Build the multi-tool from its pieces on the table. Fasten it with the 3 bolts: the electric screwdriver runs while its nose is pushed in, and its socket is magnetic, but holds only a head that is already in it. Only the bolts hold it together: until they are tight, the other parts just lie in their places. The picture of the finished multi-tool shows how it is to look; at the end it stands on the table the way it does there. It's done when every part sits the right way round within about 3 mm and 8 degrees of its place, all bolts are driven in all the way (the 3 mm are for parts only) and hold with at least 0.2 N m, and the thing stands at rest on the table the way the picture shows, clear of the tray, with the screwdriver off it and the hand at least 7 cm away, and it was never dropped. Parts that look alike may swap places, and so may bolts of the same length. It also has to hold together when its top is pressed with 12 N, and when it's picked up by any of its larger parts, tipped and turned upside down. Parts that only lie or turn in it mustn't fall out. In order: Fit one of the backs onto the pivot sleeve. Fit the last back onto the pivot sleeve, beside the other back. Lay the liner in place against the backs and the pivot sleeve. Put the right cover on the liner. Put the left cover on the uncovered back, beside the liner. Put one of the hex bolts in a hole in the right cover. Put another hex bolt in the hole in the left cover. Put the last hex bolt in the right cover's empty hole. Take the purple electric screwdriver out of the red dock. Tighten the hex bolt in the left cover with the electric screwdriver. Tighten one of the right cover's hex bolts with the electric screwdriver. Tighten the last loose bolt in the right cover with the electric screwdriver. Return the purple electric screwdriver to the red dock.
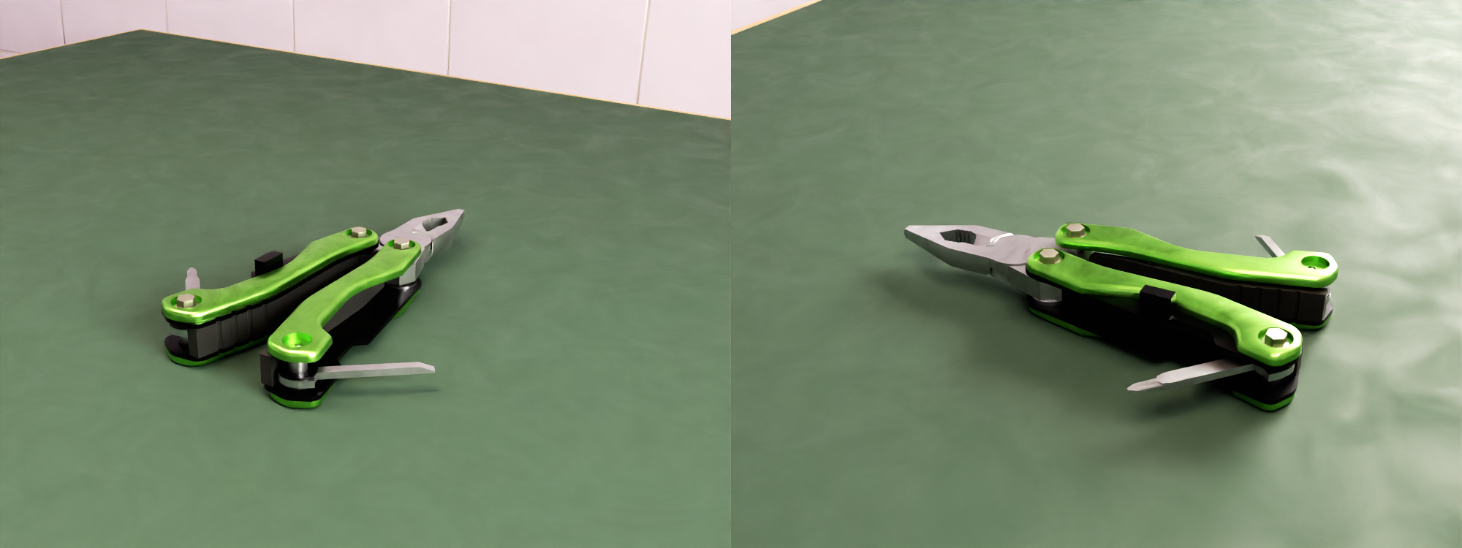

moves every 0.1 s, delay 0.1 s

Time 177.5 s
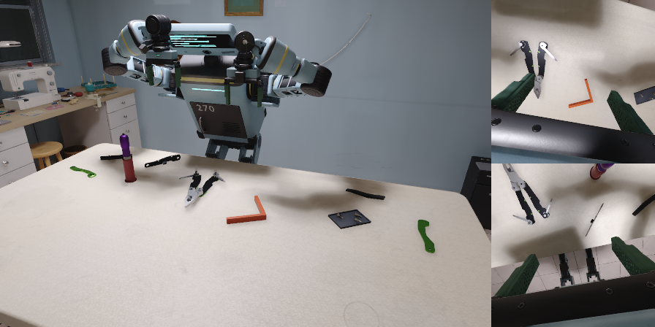C524 R422559567500600500405500533110e363540603 L499572539500600500594500467110e566552554

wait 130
B500504500
B500511500
B500519500
B500525500
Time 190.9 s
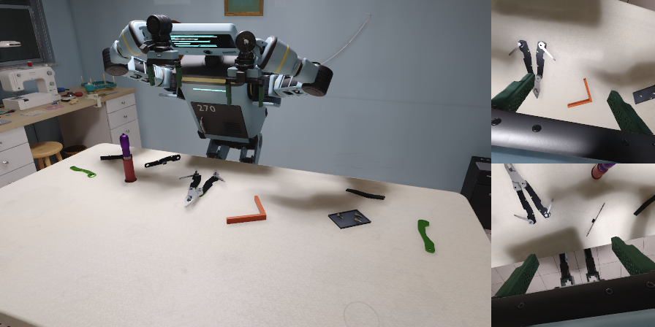C524 R425559566501600500405501533110e367540601 L503571538500600500594500467110e570552553

B500529500
B500532500
B500533500
B500533500
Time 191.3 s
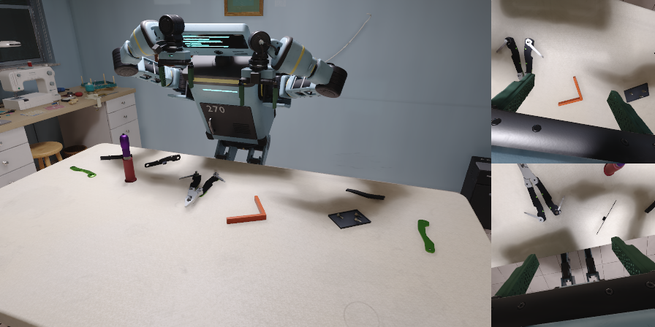C524 R438559562501600500405501533110e379540597 L516572533500600500594500467110e583552548

B500529500
B500525500
B500519500
B500513499
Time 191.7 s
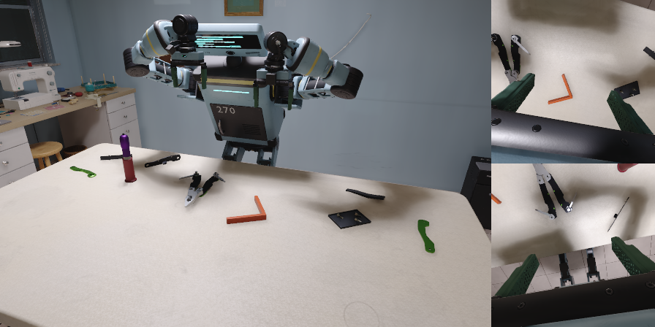C524 R449559558500600500405500533110e390540593 L527572530500600500594500467110e594552545

hold
hold
hold
hold
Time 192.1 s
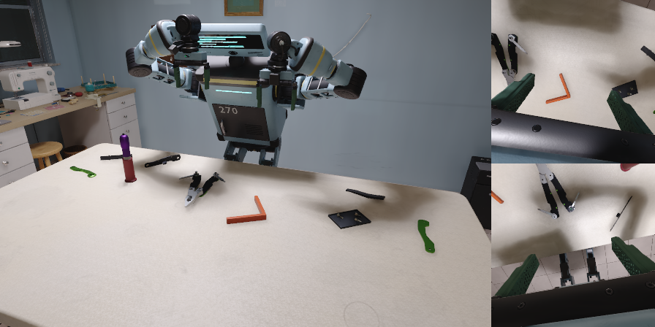C524 R450559558501600500406501533110e391540593 L527571529500600500594500467110e595552544

hold
hold
hold
hold
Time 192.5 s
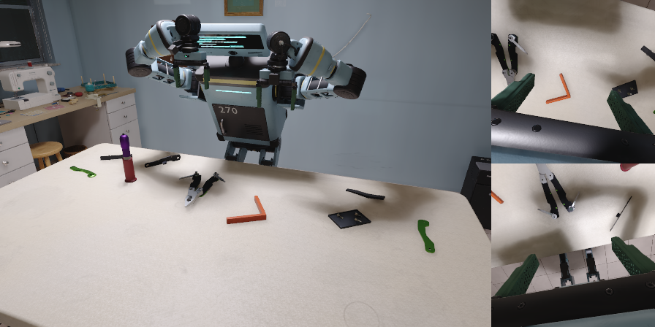C524 R450559558500600500405500533110e391540593 L528572529500600500594500467110e595552544

hold
hold
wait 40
L499500493497501502500e503498502
L497501483493501504497e506495505
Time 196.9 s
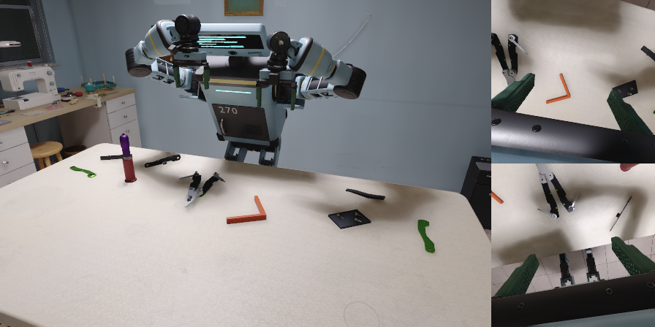C524 R450559558500600500405500533110e391540593 L527572528499600499594501466110e595552545

L495502469487502507500e512493509
L493502455480504511497
L494499446475505514500e518508510
L495496441472505515497
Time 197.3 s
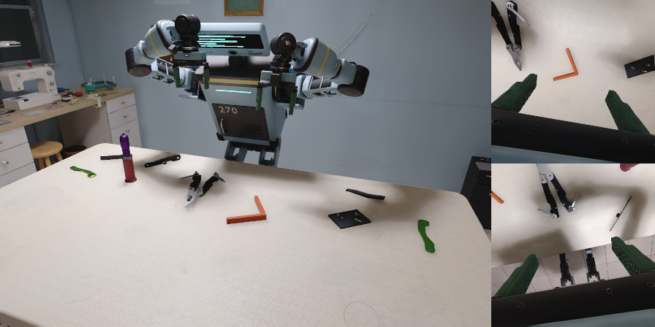C524 R450560558501600500406501533110e391540593 L525572511483595473592505461104e601552548

L498489441469507511500
L502483443466510505497
L507479446464510501500
L512475450464509499500e517510513
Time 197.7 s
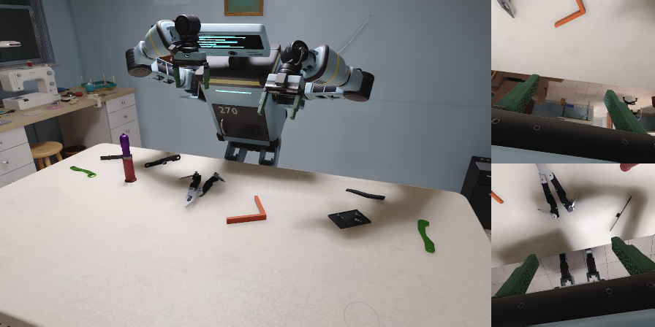C524 R450559558501600500405501533110e391540593 L525566486469571437586493449098e607558551

Re500500500 L513473458464510496500
L512473467465511493495e515510512
L511472475466511490500
L512477480468510487500
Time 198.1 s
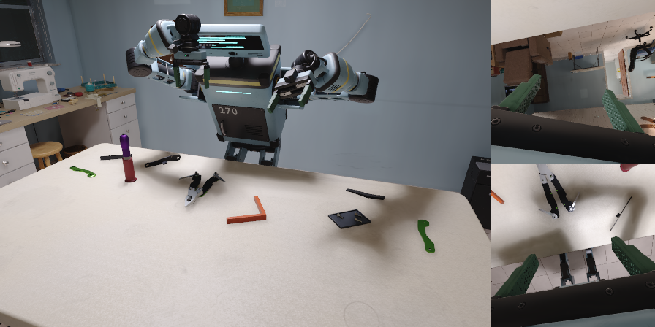C524 R450560558500600500406500533110e391541593 L530555471462536415575458449093e613562556

L510473486467508485500
L509477492468507484495
L506483498471508482500
L505487501472509479500
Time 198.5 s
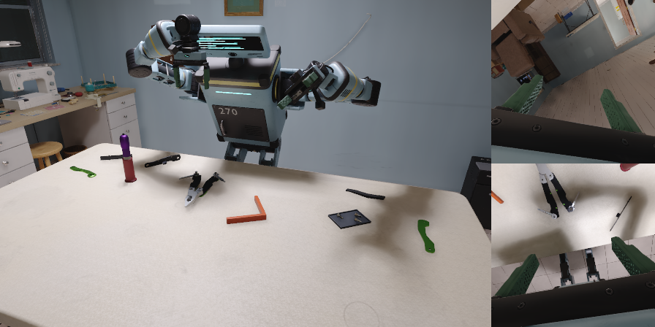C524 R450559558501600500405501533110e391540593 L534545467455504411555422469088e618565561

L503491505473509478500e510502512
L503493508473508478496
L502497512473508477500
L501503513475507476500
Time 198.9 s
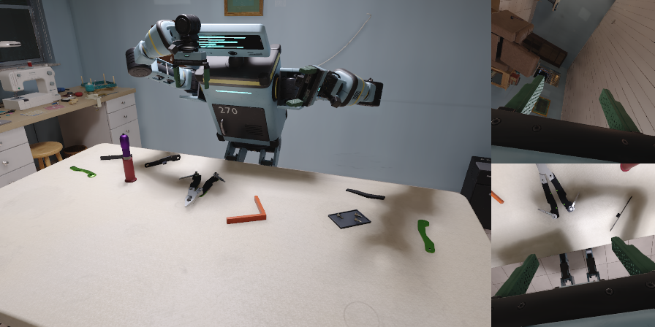C524 R450560558501600500405501533110e391540593 L535543470443486419522402501084e622567566

L500507515477507476500
L499512516480508475500
L499517517481509475496
L500520518479509475500
